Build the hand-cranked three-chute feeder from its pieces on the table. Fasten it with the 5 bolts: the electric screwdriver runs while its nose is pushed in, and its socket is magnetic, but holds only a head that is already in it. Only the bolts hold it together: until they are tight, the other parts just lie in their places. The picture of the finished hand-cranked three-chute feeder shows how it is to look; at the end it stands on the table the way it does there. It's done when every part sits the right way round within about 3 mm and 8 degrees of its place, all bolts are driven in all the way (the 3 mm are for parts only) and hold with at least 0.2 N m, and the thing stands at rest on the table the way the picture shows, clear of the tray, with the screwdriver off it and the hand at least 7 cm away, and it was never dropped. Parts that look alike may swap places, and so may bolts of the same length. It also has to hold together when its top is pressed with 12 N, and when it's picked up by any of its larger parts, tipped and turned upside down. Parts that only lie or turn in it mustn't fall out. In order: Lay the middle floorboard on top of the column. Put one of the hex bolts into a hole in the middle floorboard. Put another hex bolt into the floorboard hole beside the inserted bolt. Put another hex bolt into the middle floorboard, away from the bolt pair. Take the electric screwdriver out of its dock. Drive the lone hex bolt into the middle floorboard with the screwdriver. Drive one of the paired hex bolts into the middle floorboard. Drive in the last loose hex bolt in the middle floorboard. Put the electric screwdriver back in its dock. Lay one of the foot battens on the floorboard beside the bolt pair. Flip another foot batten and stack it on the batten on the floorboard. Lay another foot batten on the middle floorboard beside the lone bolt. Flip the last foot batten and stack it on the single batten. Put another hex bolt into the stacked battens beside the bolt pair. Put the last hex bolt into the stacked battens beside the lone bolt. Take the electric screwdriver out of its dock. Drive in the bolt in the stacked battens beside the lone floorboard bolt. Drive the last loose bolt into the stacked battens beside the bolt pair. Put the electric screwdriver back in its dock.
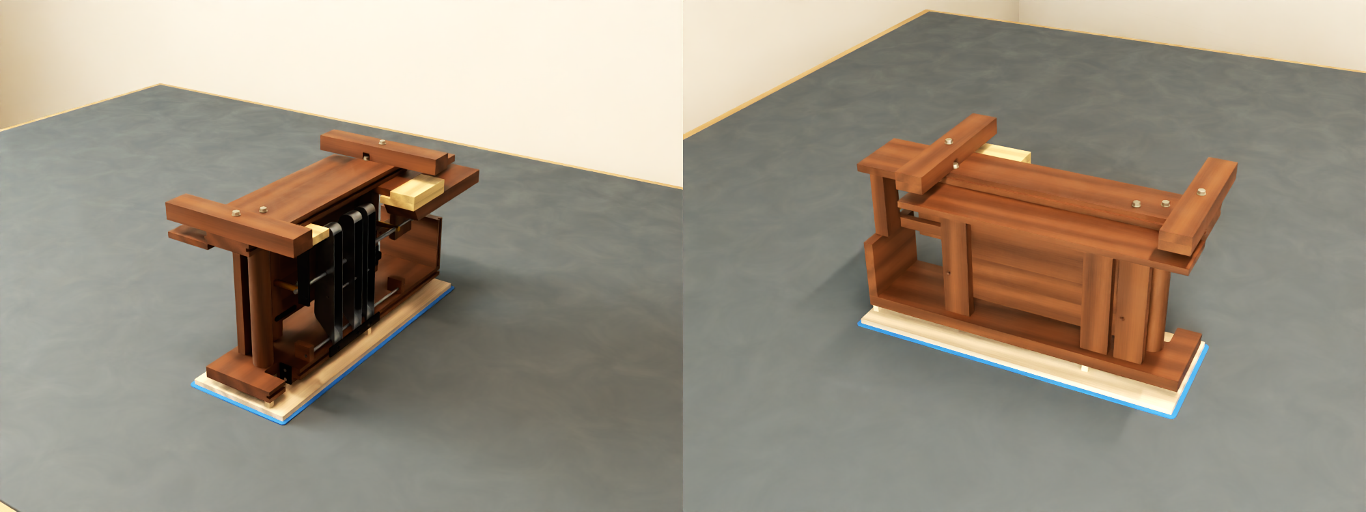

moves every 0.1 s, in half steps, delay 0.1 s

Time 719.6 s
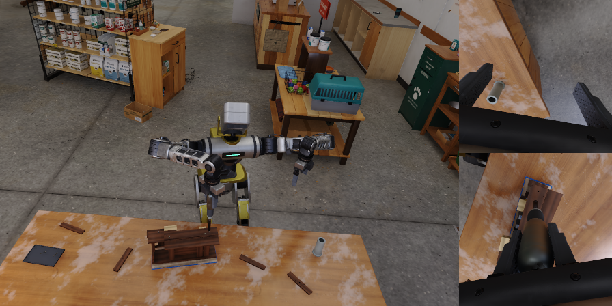C535 R496747509500600500568499427034e436706548 L604758573501600500560499580110e644733624

R500500500
R500496500
R500492500
R500490500
R502490500
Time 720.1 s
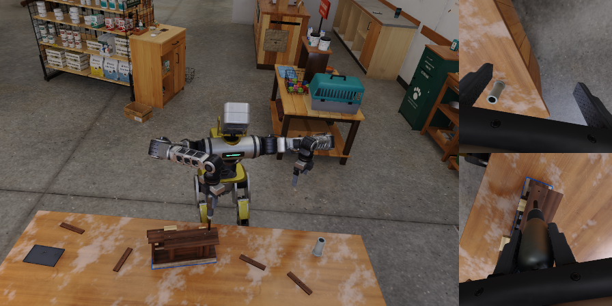C535 R496747509500600501568500427034e437706548 L604758573501600500560499580110e644733624

R500492498
R497494496
R495494495
R495494495
hold
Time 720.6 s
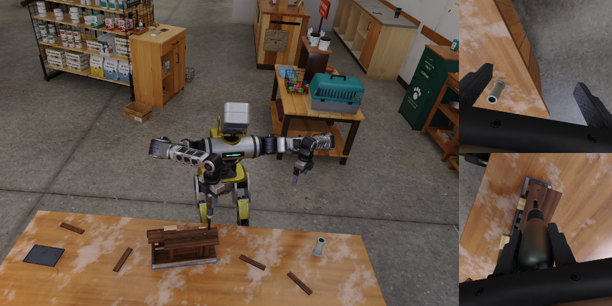C535 R495745508500600500568500427034e437706548 L604758573501600500560499580110e644733624

hold
hold
hold
hold
hold
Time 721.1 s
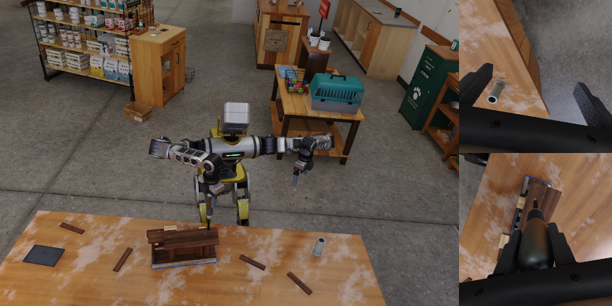C535 R495745508500600500568500427034e437706548 L604758573501600500560499580110e644733624

hold
hold
hold
hold
hold
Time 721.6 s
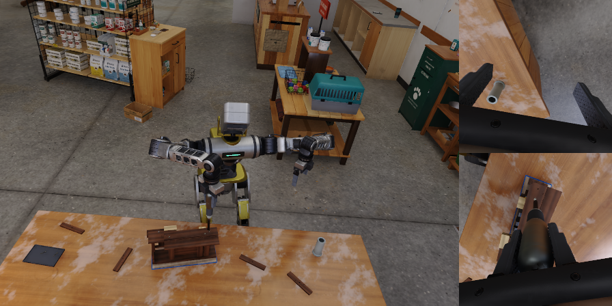C535 R495745508500600500568500427034e437706548 L604758573501600500560499580110e644733624

hold
hold
hold
hold
hold
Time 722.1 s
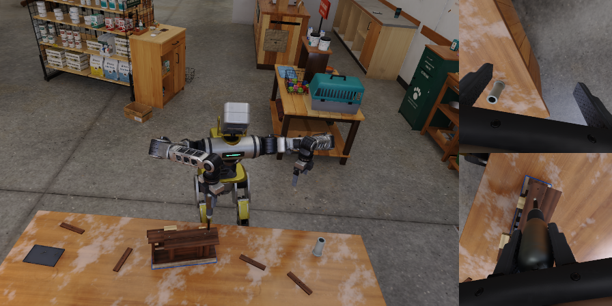C535 R495745508500600500568500427034e437706548 L604758573501600500560499580110e644733624

hold
hold
hold
hold
hold
